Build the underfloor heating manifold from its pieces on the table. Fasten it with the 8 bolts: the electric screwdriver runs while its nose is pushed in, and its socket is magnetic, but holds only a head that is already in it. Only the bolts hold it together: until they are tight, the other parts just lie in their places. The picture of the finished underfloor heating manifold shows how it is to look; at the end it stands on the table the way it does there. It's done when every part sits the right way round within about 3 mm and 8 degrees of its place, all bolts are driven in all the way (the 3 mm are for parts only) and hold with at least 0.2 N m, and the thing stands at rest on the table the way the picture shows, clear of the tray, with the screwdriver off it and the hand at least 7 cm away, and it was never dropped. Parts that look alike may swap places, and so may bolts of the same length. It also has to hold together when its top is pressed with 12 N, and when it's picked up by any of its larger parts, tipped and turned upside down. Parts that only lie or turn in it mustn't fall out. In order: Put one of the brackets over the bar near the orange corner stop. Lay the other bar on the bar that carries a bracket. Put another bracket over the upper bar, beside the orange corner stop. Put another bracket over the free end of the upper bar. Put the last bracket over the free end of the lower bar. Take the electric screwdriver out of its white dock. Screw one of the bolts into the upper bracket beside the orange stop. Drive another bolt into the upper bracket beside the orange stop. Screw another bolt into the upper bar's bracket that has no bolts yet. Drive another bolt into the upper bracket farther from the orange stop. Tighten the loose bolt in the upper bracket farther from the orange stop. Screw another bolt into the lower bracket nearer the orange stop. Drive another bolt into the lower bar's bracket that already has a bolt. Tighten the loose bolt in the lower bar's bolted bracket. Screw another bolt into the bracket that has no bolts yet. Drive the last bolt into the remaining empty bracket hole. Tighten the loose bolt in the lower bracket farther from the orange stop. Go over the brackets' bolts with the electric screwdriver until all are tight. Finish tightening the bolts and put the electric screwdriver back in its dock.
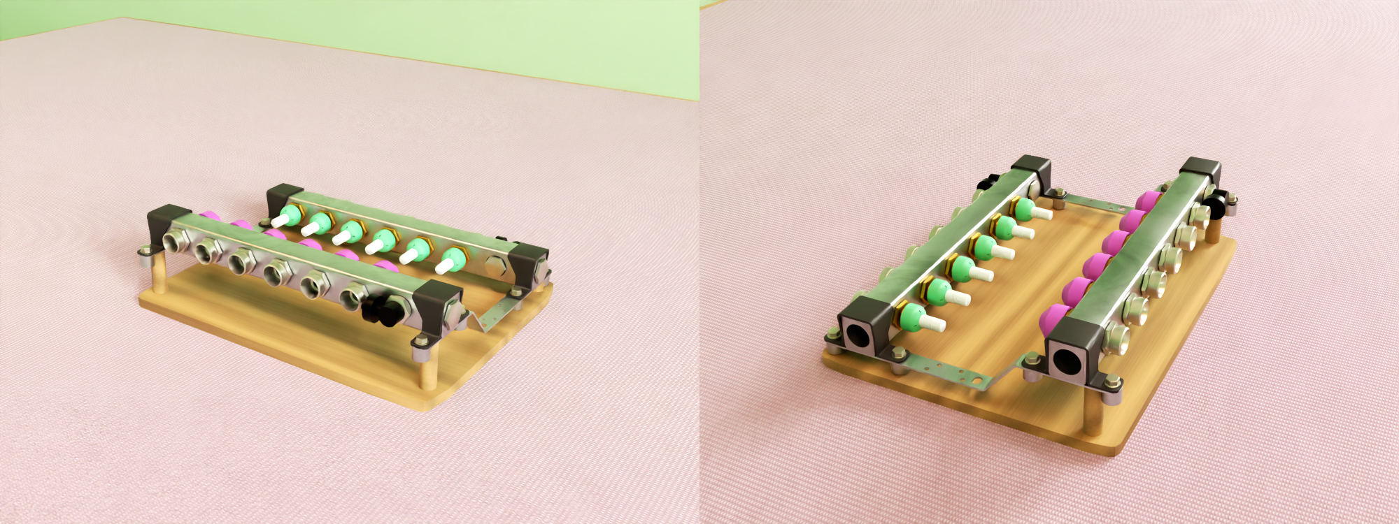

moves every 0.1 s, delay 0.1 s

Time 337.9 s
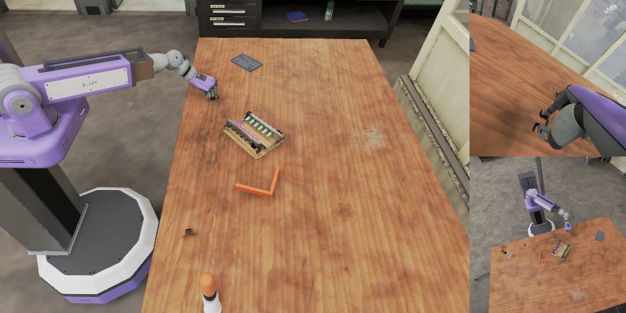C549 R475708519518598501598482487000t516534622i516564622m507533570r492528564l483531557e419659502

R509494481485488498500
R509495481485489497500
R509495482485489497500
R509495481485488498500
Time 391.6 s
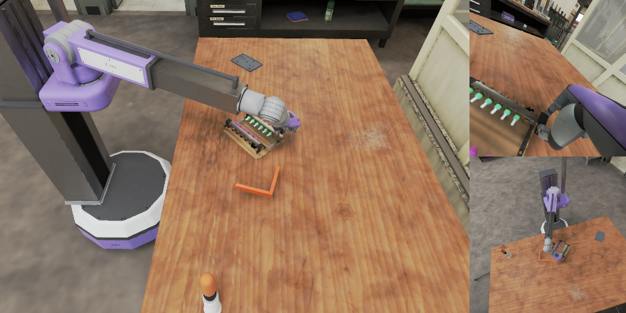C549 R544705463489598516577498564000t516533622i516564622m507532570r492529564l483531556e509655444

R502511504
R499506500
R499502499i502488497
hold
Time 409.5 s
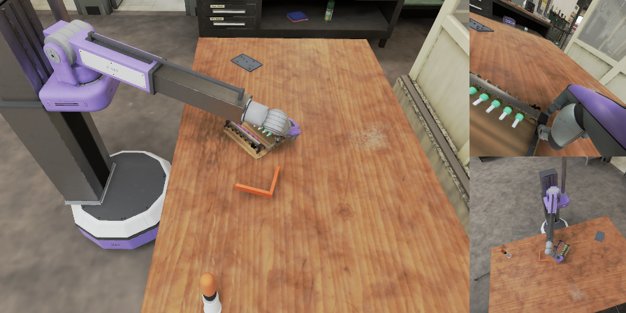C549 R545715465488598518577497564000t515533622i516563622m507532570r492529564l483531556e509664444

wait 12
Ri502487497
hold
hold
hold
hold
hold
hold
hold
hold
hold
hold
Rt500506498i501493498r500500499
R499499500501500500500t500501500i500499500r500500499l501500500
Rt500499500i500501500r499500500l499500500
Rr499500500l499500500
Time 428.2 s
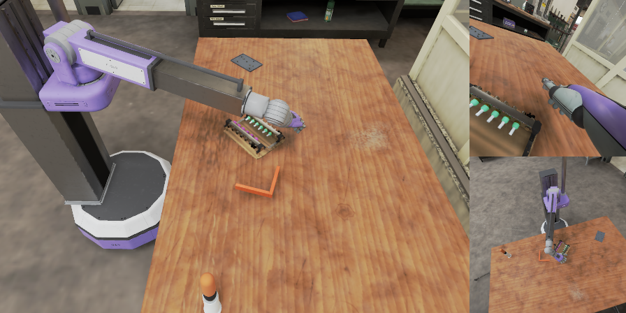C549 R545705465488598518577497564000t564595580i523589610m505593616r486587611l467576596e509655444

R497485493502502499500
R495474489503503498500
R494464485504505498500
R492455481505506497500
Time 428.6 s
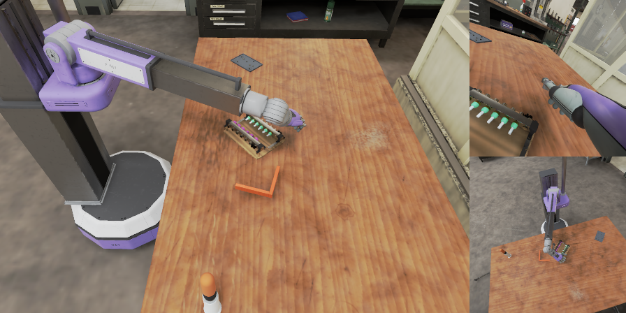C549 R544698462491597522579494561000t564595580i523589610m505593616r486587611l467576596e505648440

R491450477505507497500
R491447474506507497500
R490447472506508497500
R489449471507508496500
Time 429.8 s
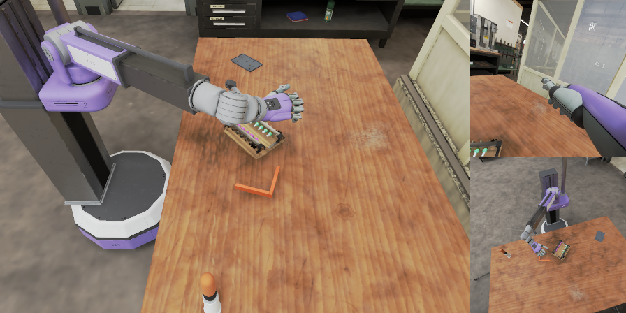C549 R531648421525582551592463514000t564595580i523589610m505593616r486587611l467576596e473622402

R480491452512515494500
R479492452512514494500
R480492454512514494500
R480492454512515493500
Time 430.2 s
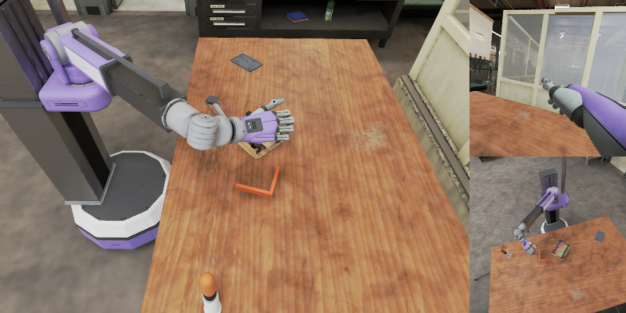C549 R523644399545568558588454485000t564595580i523589610m505593616r486587611l467576596e459627390

R481492455512515493500
R480493456512515494500
R479493456512515494500
R479492457511515494500
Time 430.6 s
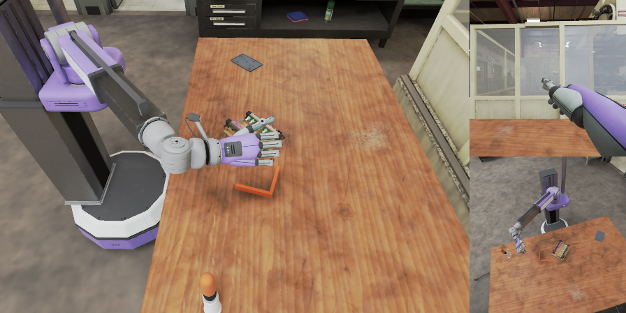C549 R517641383561555557579452462000t564595580i523589610m505593616r486587611l467576596e447631380

R480491457511515493500
R479490456512515493500
R479491456512515494500
R478491456512515494500
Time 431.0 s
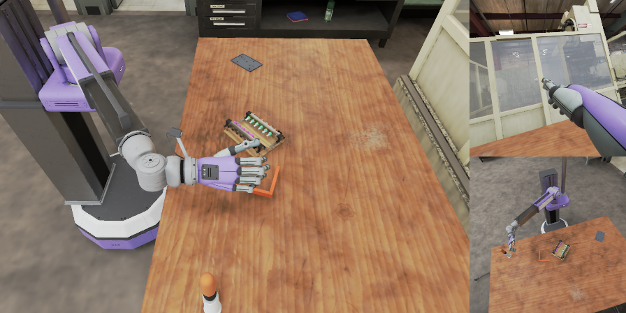C549 R508636362579537549562454436000t564595580i523589610m505593616r486587611l467576596e438634373

R478492456512515493500
R479492457511515493500
R479493457511515494500
R478496457512515494500
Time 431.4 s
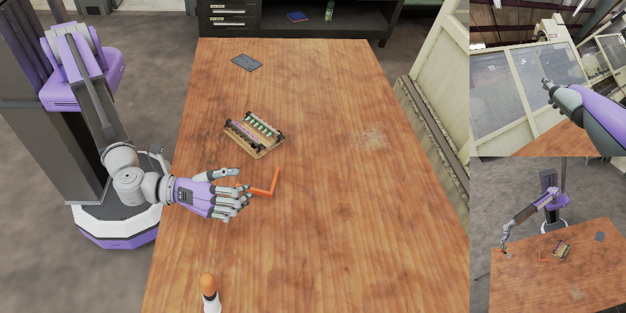C549 R501633345589524539545460420000t564595580i523589610m505593616r486587611l467576596e430636367

R477503456512515493500
R477512457512515493500
R478522458511515494500
R479533461511514495500
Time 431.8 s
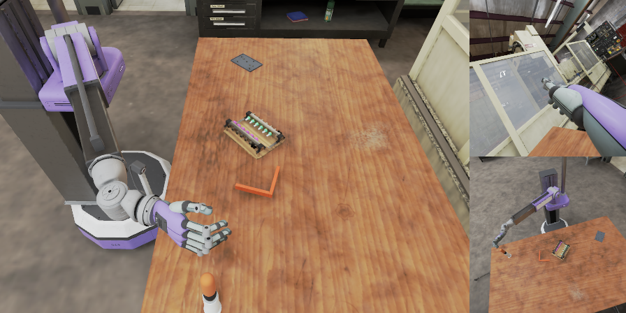C549 R490637324598509520522474406000t564595580i523589610m505593616r486587611l467576596e424643361

R482540466510512495500
R485546471508511495500
R487550474507510496500
R489550476507509497500
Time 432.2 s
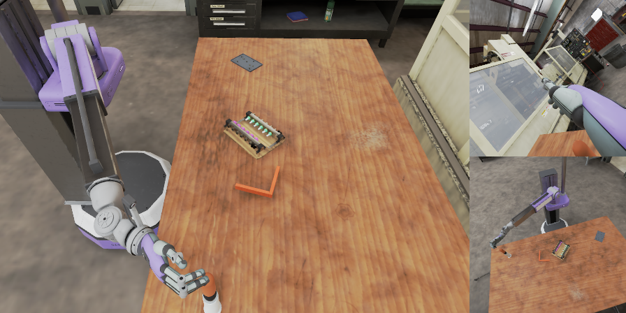C549 R484652311600501507507483402000t564595580i523589610m505593616r486587611l467576596e422660356

R492545480506508497500
R501536488505506498500
R508525497504504499500
R512512504
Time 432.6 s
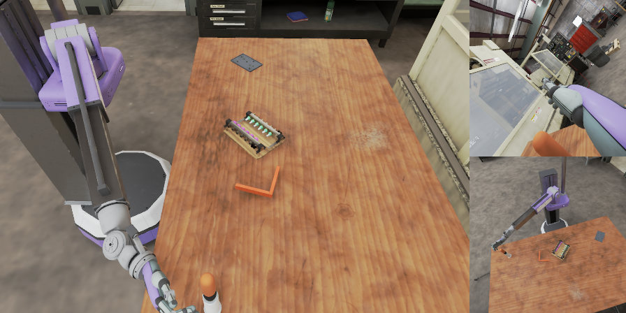C549 R483669303600497497497492400000t564595580i523589610m505593616r486587611l467576596e424673355

R510502505500501500500
hold
R502498502
hold
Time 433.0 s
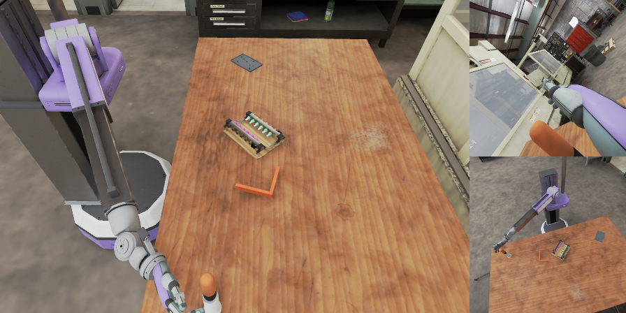C549 R486671304600497496495492400000t564595580i523589610m505593616r486587611l467576596e426674356

hold
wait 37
R504499504
R510498507
R517499509
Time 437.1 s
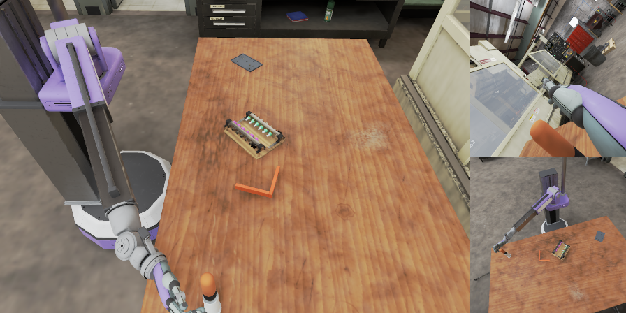C549 R487671305600497496496492400000t564595580i523589610m505593616r486587611l467576596e428674357

R520499510
R522499511
R521499511
R517499509
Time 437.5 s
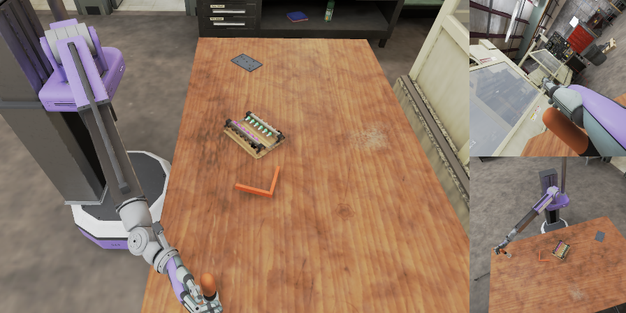C549 R497671310600497496496492400000t564595580i523589610m505593616r486587611l467576596e436674360

R511499507
R506498505
hold
hold
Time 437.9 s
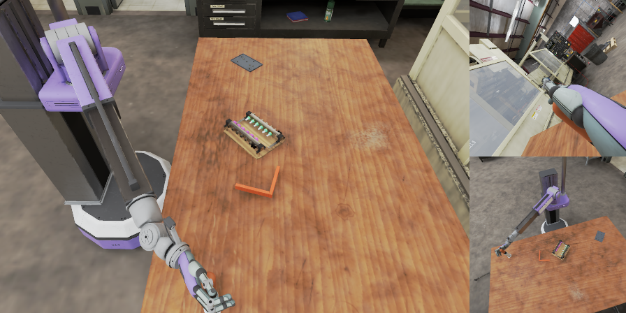C549 R500671311600497496496492400000t564595580i523589610m505593616r486587611l467576596e439674362

Ri500493499m500493499r500493499l501494499
Ri499485497m500483497r501484497l502487498
Ri499485497m500484496r501484497l502487497
Ri499486496m500484495r501485495l502488496
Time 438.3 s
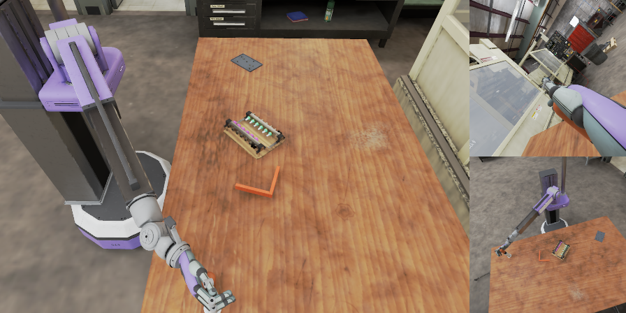C549 R500671311600497496496492400000t564595580i522576608m505579614r487573609l469565594e438674362

Ri500486494m500485494r501486494l502489495
Ri500487493m500485493r501487493l501489494
Ri500488492m500487492r501487492l501490493
Ri499489492m500488491r501489491l501491493
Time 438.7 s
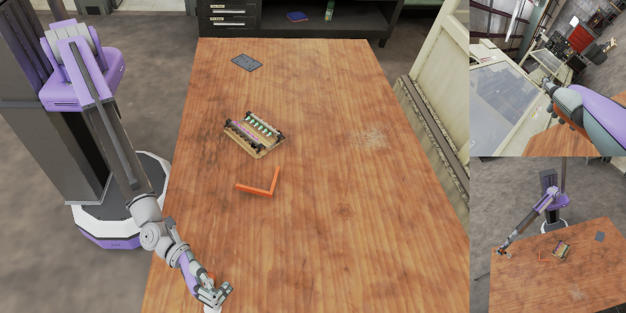C549 R500671311600497496496492400000t564595580i522560600m505561606r488557601l471552587e438674362

Ri499488491m500488489r500488490l501490492
Ri500488489m500487488r500488488l501490491
Ri500488488m500487487r500488487l500501501
Ri500491489m500490488r501491489l500502502
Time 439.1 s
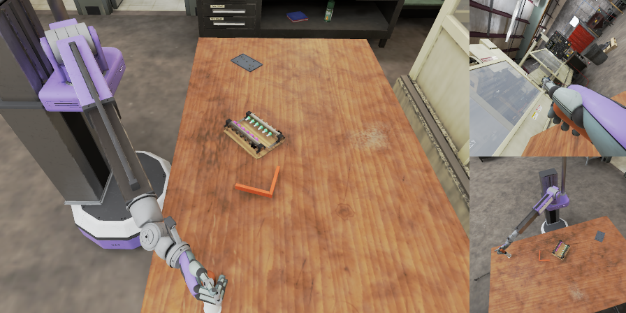C549 R500671311600496496496492400000t565595580i522545587m505545591r489541587l472543581e439674362

R499499501i500500499m500500499r500500499l500500499
Ri500500499m500500498r500500499l500499499
Ri500499497m500499497r500500498l500499499
Ri500499496m500498496l500499498
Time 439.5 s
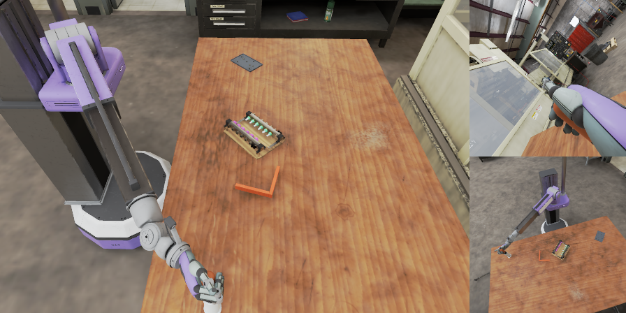C549 R500671311600497496496492400000t565595580i522542583m505542586r489539582l472544582e439674362

Ri500499496m500498495r500499496
Ri500499496m500499495r500499496
Ri500498494m500498494r500498495l500498498
Rm500499494r500499495
Ri500498494m500499494r500499495l500499498
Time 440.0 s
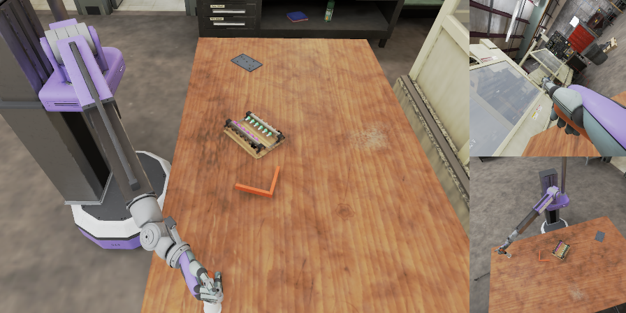C549 R500671311600497496496492400000t565595580i521541580m505539580r489537578l472543580e439674362

Rm500499494r500499495l500499498
Ri500499494m500499494
Ri500499494m500499494r500499495l500499498
Rm500499494
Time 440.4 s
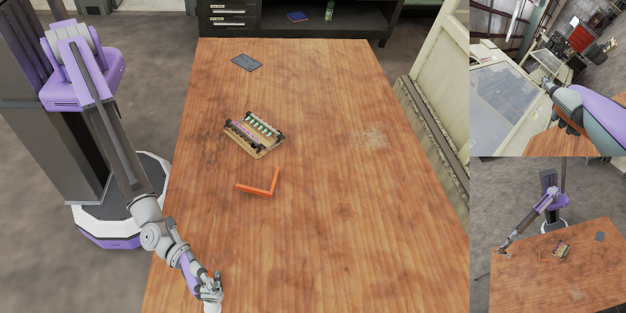C549 R500671311600496496496492400000t565595580i521540578m505538578r489537577l472543579e439674362

Rr500499495l500499498
Rm500499494
Ri500499494l500499498
Rm500499494r500499495
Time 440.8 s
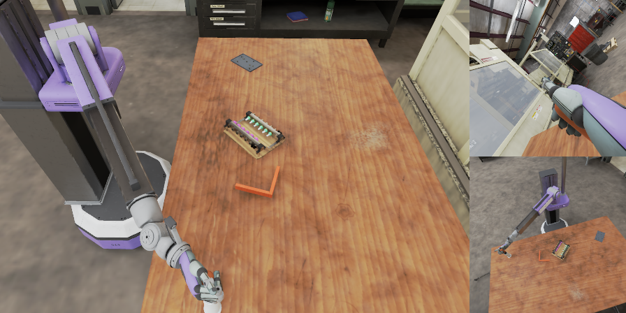C549 R500671311600496496496492400000t565595580i521539577m505537576r489536576l472542578e439674362

hold
Rm500499494l500499498
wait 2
Rr500499495
Rm500499494l500499498
hold
Ri500499494
hold
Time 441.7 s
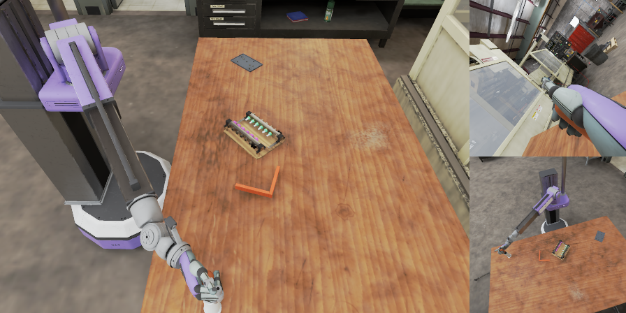C549 R500671311600496496496492400000t566595580i521539576m505537576r489536575l472542577e439674362

hold
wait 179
R498496501
R499491501
R499481501m500499494
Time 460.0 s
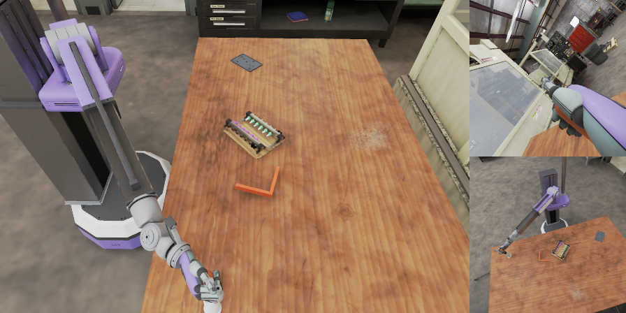C549 R500671311600496496496492400000t566595580i521538576m505536575r489535575l472542577e439673362

R498469502i501499494r500499495l500499498
R498462502
R499458502m500500494
R499458501r500499495l500499498
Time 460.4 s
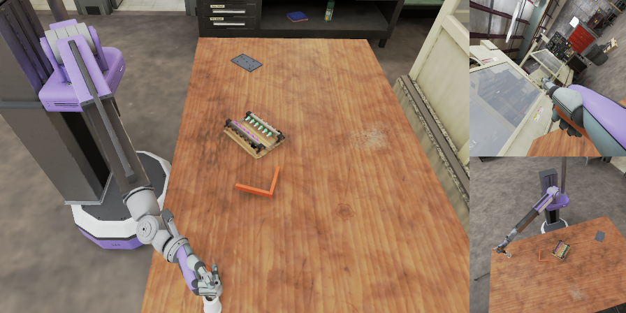C549 R500659311600496496495492400000t566595580i522538575m505536575r489535574l472541576e438661362

R499457501
R500460506
R502466513500498501500i500499494
R506478527500495501500r500499495
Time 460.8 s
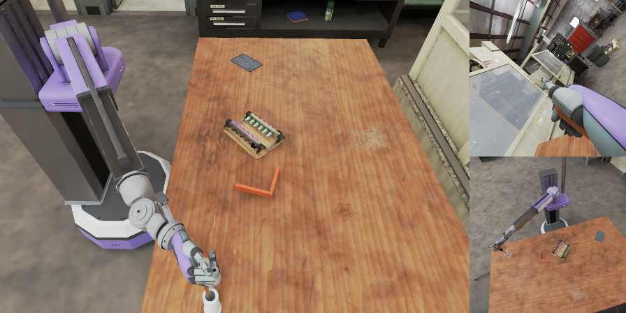C549 R500643312600496496496492400000t566595579i522538575m505536575r489534574l472540576e438648364

R510491541500493500500
R513500551500491500500m500500494l501499498
R514503555500490500500
R513503556500490501500r500499494
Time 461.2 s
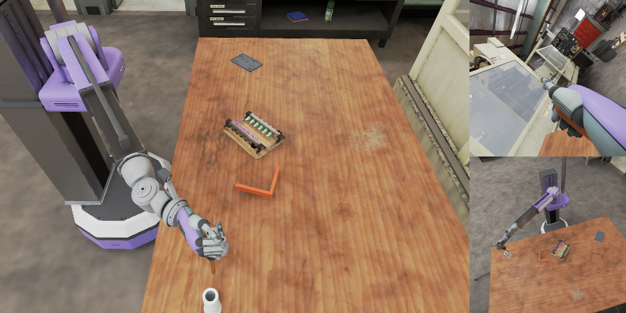C549 R504640330600497506506493400000t566595579i522537575m505536574r489534574l472540575e439647377

R512503557499489501500l500499498
R511503557499489501500m500500494
R512503557500489501500
R512502556500490501500l500499498
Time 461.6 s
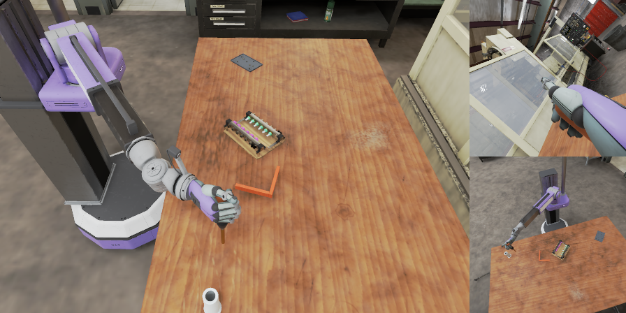C549 R509642353598497520520493402000t566595579i522537575m505535574r489534573l473540575e440648392

R512501555500490501500
R511501554499489500500m500500494
R510502555499489500500
R508503555500489501500
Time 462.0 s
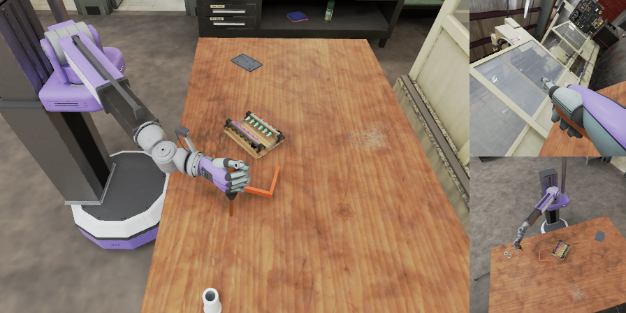C549 R513643376594497533533493406000t566595579i522537575m505535574r489533573l472539575e441649405

R508502557500489501500
R507502556500490501500l500499498
R507502556499490501500
R506503556499489501500
